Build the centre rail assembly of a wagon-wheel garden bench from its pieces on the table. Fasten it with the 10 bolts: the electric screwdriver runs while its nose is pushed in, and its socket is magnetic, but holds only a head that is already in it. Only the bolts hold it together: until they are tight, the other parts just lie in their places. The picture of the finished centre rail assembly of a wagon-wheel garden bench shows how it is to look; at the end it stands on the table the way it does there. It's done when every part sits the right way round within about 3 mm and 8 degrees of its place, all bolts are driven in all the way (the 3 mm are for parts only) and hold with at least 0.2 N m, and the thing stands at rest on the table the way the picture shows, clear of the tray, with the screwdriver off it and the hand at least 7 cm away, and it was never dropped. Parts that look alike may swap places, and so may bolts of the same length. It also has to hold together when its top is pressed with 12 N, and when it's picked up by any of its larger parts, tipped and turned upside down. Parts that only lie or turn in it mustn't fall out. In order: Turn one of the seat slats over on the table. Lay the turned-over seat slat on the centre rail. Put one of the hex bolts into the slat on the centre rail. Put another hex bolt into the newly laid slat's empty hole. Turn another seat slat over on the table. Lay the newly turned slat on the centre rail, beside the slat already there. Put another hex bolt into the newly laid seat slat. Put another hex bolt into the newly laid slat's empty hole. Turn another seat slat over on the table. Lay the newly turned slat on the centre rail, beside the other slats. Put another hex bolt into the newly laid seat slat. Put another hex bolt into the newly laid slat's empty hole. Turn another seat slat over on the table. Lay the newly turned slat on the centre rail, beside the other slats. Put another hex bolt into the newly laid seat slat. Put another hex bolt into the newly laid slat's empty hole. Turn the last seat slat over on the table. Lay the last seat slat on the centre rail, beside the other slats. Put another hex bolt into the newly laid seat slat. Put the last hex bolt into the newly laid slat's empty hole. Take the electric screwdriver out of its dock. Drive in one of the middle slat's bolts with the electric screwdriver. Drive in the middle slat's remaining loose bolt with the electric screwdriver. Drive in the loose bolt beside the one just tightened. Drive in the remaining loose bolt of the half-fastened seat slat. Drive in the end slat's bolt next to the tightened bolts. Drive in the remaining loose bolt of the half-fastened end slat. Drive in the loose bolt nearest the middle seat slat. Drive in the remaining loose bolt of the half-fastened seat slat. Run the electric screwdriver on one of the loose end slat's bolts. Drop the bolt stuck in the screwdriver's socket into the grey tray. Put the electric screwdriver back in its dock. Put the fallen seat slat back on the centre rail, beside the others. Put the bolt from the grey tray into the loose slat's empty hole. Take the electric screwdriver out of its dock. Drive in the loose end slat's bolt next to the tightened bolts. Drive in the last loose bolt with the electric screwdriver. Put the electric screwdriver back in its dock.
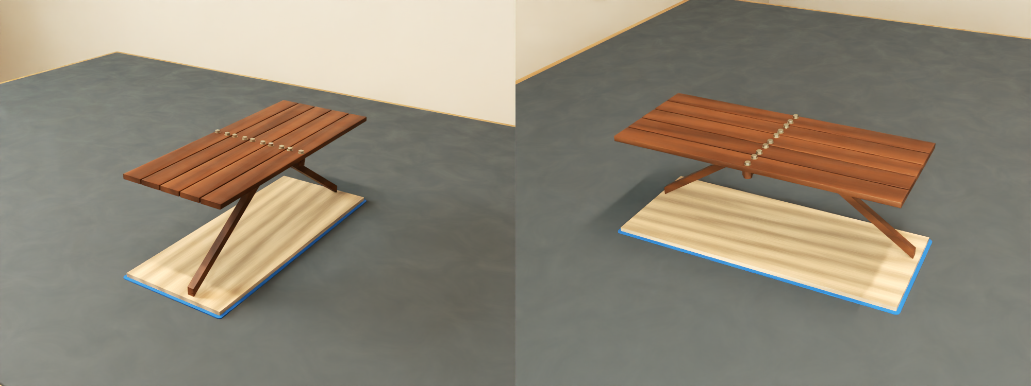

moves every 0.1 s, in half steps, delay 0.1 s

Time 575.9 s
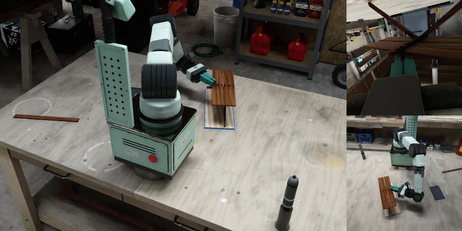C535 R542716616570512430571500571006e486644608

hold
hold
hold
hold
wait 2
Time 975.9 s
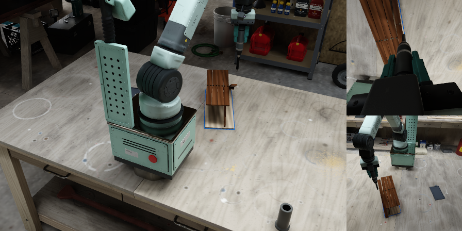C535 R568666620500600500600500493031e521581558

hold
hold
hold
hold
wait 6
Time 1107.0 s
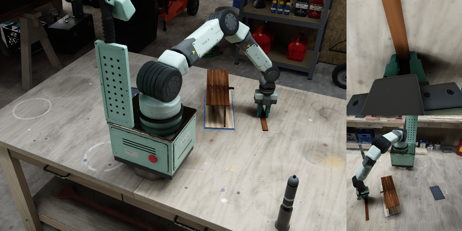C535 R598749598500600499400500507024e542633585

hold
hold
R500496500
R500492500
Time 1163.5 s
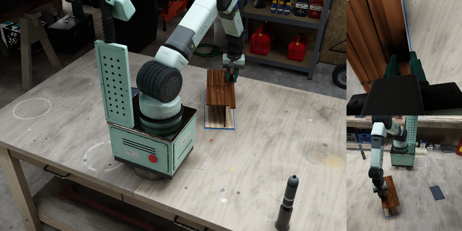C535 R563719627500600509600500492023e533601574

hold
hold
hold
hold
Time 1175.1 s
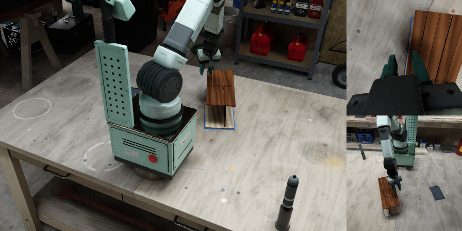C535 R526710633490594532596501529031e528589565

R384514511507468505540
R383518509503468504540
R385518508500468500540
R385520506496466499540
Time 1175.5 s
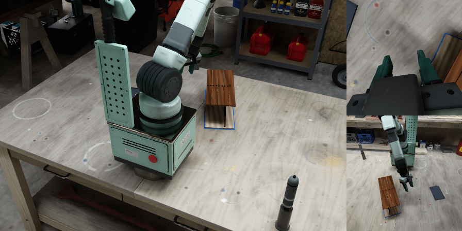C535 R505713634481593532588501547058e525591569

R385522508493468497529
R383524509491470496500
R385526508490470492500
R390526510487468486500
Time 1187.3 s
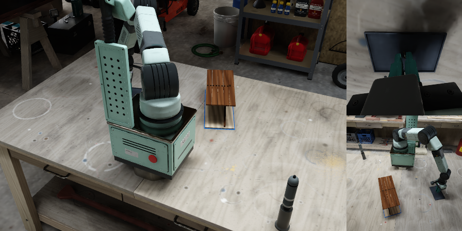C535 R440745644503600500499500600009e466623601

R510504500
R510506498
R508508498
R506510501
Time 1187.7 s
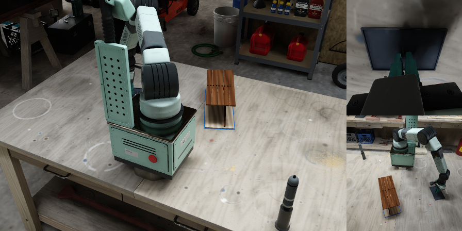C535 R442746644503600500499500600009e467623601

R502510502
R500510502
R500510500
R500508498
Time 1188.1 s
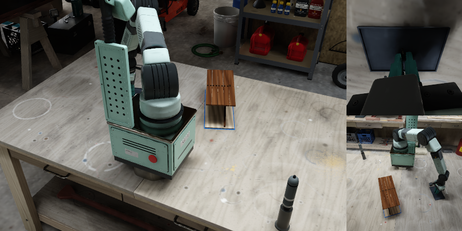C535 R442748644503600500499500600009e468625602

R500506498
R500506500
hold
R500500500
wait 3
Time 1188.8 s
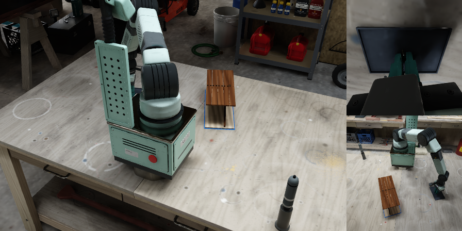C535 R442749644503600500499500600009e467625602

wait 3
R500500502500498500491
hold
R500500500500500500500
hold
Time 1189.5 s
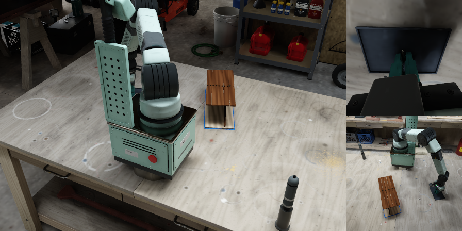C535 R442749644503600500498500600006e467625602

hold
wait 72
R500496500
R500488500
R506474499500504498500
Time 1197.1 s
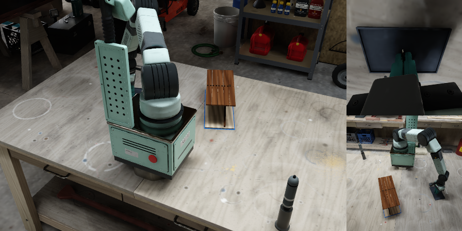C535 R442749644503600500499500600006e467625602

R517456495499514494500
R534446487498528490500
R551446482495544485500
R566450475492556479500
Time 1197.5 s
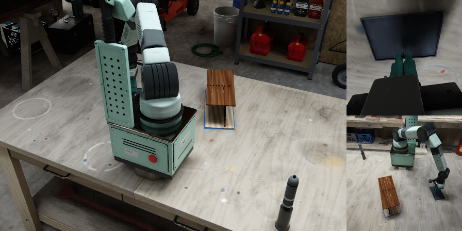C535 R447740642508600499513500599006e468618600

R569456470489560478500
R571460468487560478500
R573462467486560480500
R573464465484560483500
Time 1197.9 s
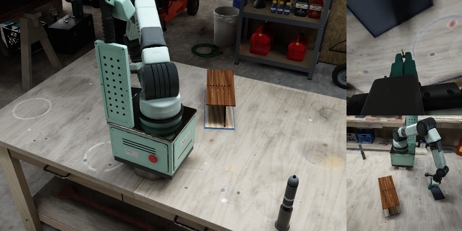C535 R464729635520597483558502582006e468610595

R571468466483560485500
R569470468479560486500
R569468470477560488500
R568470470478562490500
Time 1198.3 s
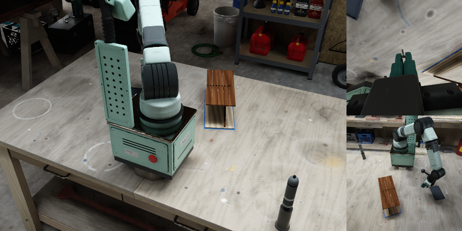C535 R477723629519591464584504554006e472609596

R565474469478560494500
R561478468477560496500
R558478472477560498500
R556478475478560500500
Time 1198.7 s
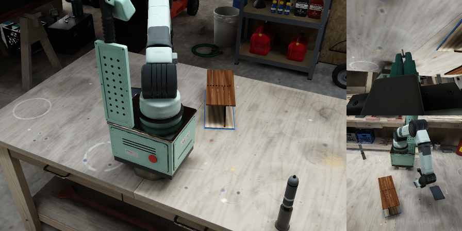C535 R490718623502584445599505511006e483610597

R554476475478558502500
R554478473476560505500
R550480476477560507500
R555480477480562510500
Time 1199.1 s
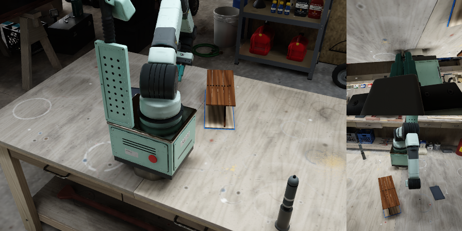C535 R503713617471572437593505462006e501614598

R553480481482560512500
R555482481482560514500
R555484481483560516500
R558484482485562517500
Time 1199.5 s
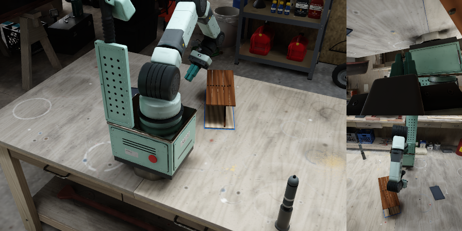C535 R513709614443562446572505430006e513616595

R560484484487562519500
R560484486489560518500e572512463
R562484486492562520500
R562484486494562520500
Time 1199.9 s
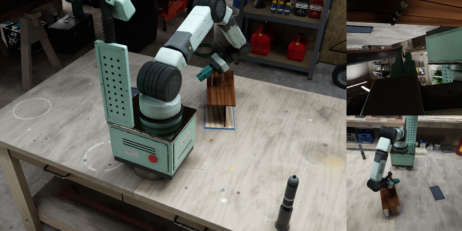C535 R527705610415547477529504404006e533619586

R566488485496562521500
R567490487496560521500
R571492486498562523500
R571494488502562522500
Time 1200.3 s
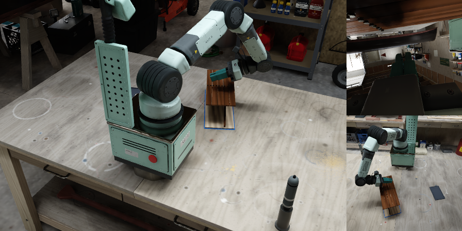C535 R539703608407535510490503401006e545620578

R575498489504564520500
R576502491506562519500
R576506491508560519500
R564518493507550515500e536528456
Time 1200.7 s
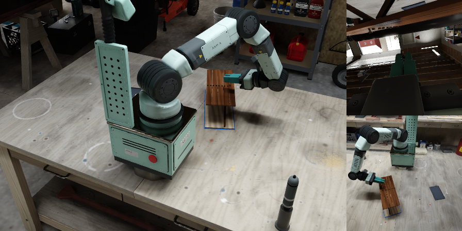C535 R554703606417521551448501415006e557623565

R548534495506536509500
R526542499503520505500
R512536500
R502522500500502500500
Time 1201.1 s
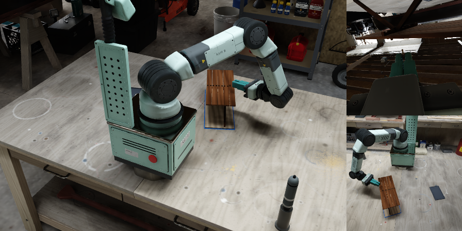C535 R563711605429514570430500429006e564632558

R500510498
hold
hold
hold
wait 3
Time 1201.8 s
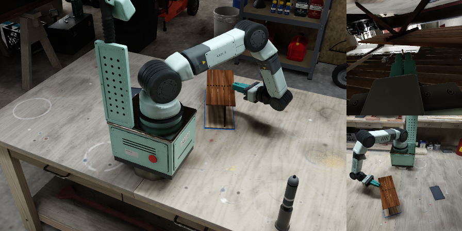C535 R563712605430514570430500429006e564633558

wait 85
R501500504
R500500508
R499502516
R500504529
R500506539
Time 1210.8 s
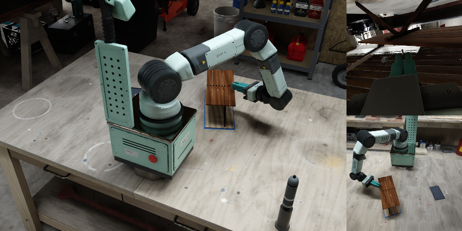C535 R563712606430514570430500429006e564633558

R500506541
R499504535
R500502522
R503500514
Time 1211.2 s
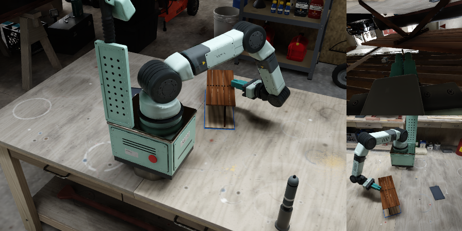C535 R563713615429514569430500429006e563635562

hold
hold
hold
hold
hold
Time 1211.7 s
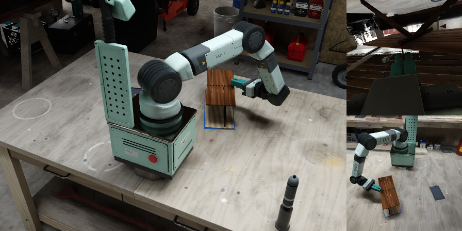C535 R563713616430514570430500429006e563636562

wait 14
R498500500500500498500
R498500500499500496500
hold
hold
hold
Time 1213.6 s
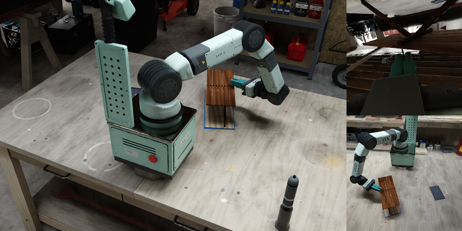C535 R563713616430515570430501429006e562635562

hold
R500502500
R500504500
R500506500
R500506500
hold
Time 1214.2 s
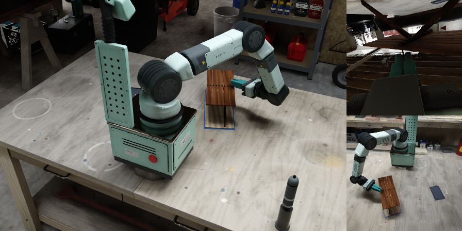C535 R563714616430515570430501429006e563635562

R500500500
hold
hold
hold
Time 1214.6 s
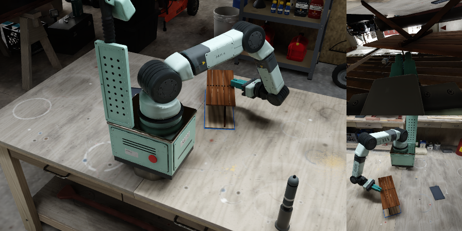C535 R563714616430515570430501429006e563635562

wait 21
R500498500
hold
R502498498500500502500
R502498498503500504500
R502498500505500503500
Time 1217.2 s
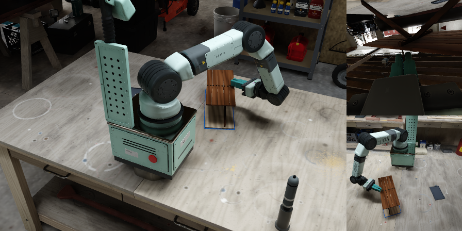C535 R563713616430515570430500429006e563636562

R502500500
R502500500502500502500
hold
R500502500
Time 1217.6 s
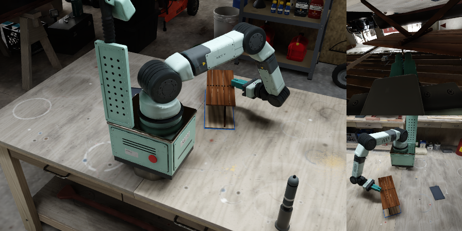C535 R563713616430512570430501429006e563637561

R498504500
hold
R500502500
R500502500
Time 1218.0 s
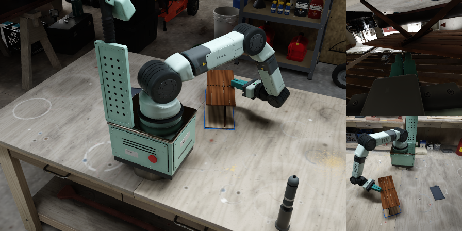C535 R563714616430512570430501429006e564637561

R502504500
hold
R500500500
hold
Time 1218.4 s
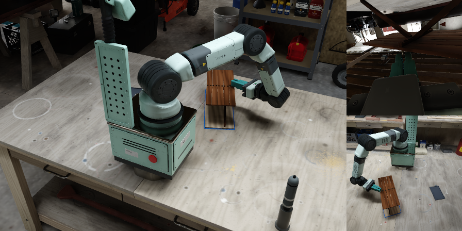C535 R563714616429511570430501429006e564638561

hold
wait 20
R500498500
R500498500498500498500
R500500500495500497500
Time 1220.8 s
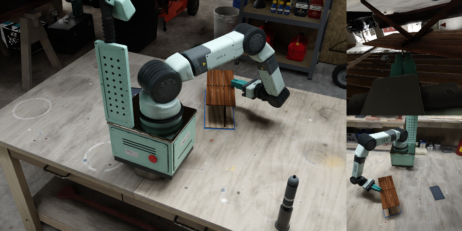C535 R563714616430512570430501429006e563637561

R500500498495500497500
hold
hold
hold
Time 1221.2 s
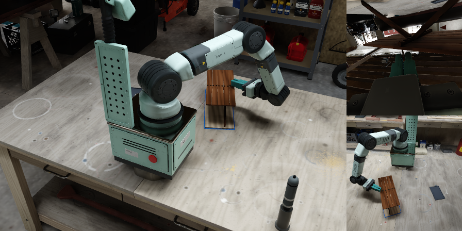C535 R563714615430515570430500429006e563635562

hold
R500502502
hold
R500502500
R500502500
R500504500
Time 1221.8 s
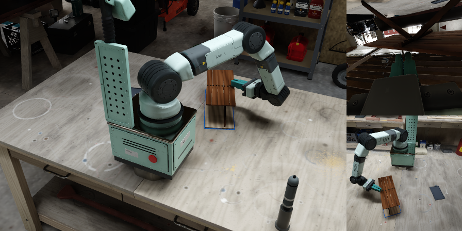C535 R563714616430515570430500429006e563636562

R500504500
R500504498
R500504498
R500504500
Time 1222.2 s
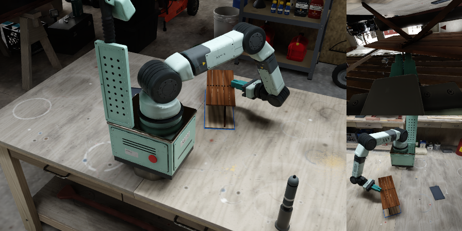C535 R563715615430515570430501429006e563636562

R500504500
R500504502
hold
R500502500
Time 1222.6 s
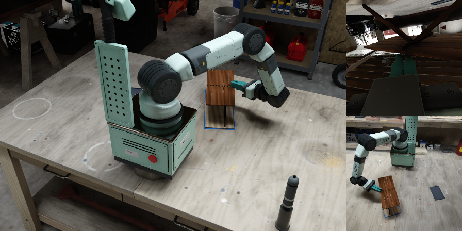C535 R563716616430515570430500429006e563637562

R500502498
R500504498
hold
R500500500
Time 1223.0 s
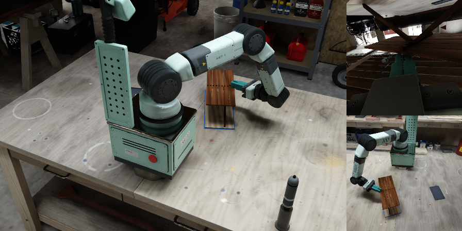C535 R563716616430514570429501429006e563638562

hold
hold
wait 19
R498498500
hold
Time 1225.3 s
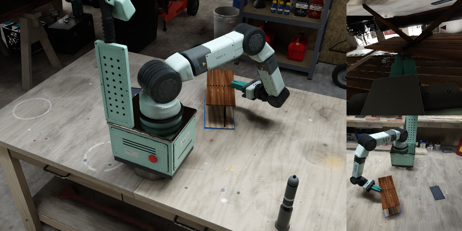C535 R563716616430515570430500429006e563637562

R500498500
hold
R502498500501502504500
R502498500501502506500
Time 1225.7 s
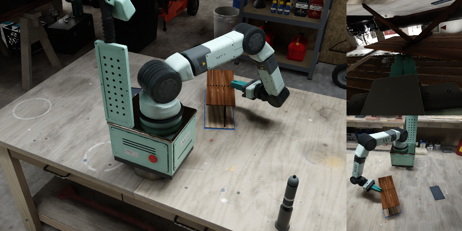C535 R563715616430514570429500429006e563637561

hold
hold
hold
hold
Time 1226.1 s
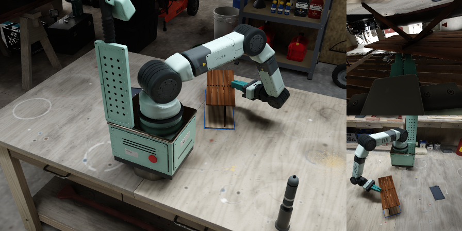C535 R563715616430513570429499430006e564638561

R498500500
R498502500
hold
R500504500
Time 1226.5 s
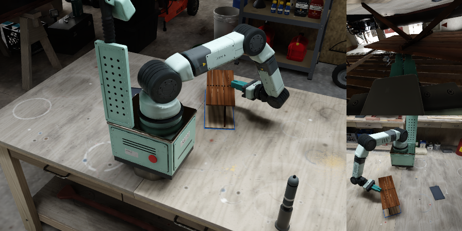C535 R563715616430513570429499430006e564638561

R500504500
R500504500
hold
R500500500500500500500
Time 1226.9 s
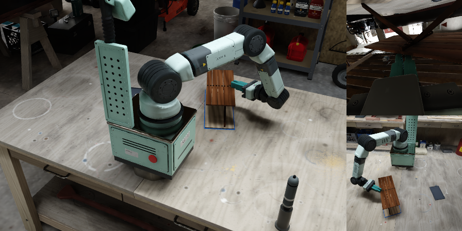C535 R563716616430512570429499429006e564639561

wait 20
R502498500
hold
hold
hold
R498498502497500496500
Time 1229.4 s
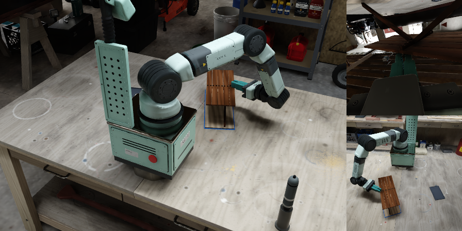C535 R563715616430512570429499429006e564638561

R498498502495498495500
hold
hold
hold
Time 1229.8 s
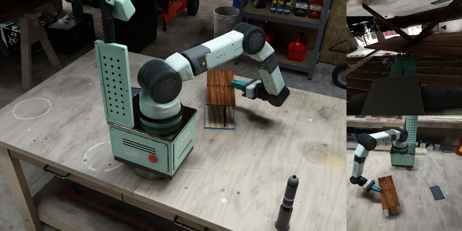C535 R563715616430516569430499429006e563637562

hold
hold
R500502498
hold
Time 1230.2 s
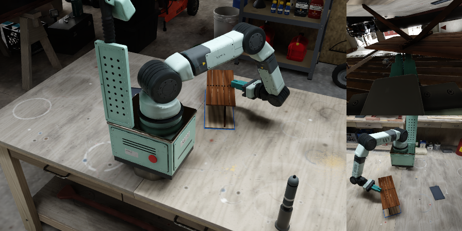C535 R563715616430515569430499429006e563637562

R498504498
R498504500
R500504500
R502504500
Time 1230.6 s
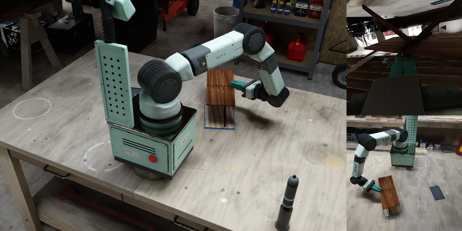C535 R563716616430515569430499429006e563637562

R500500500500500500500
R500500500
hold
hold
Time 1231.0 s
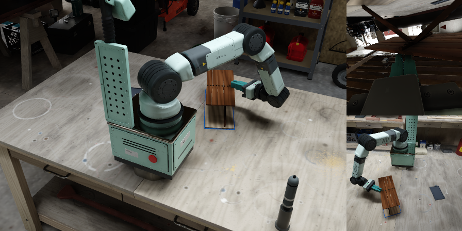C535 R563716616430515569430499429006e563637562

hold
hold
hold
hold
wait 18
